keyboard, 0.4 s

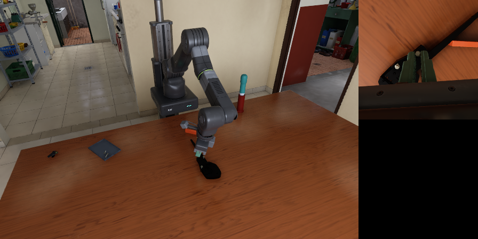R 55 629 697, -17 95 26, 26 -21 94, 8. Base. Camera 703, -2 55 84, 100 4 0

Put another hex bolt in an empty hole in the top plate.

> d48 f2 s21 k5 q4 j15 x8
